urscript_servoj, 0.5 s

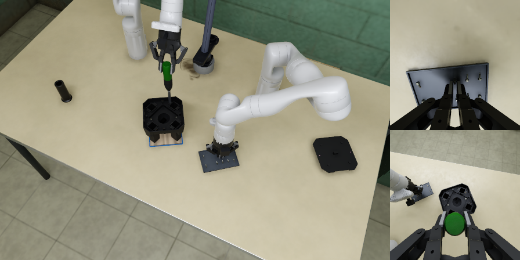R joints 23 7 -50 106 37 59 103, 327 -1 1089, 49 11 -86, 21 -98 0, 31. L joints -32 61 -69 122 73 59 69, 410 265 788, 0 0 -100, -53 85 0, 6. Camera 1017 433 1987, -47 -22 -85, -43 90 1
servoj([0.3952, 0.1169, -0.8779, 1.8519, 0.6452, 1.0252, 1.8019]) # right
rq_move(164) # right
servoj([-0.5658, 1.0656, -1.2091, 2.1297, 1.2755, 1.0255, 1.2000]) # left
rq_move(237) # left

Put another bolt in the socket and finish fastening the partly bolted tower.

servoj([0.4009, 0.1190, -0.8745, 1.8791, 0.6672, 0.9984, 1.7716]) # right
rq_move(255) # right
servoj([-0.5661, 1.0685, -1.2064, 2.1293, 1.2775, 1.0244, 1.1993]) # left
rq_move(231) # left
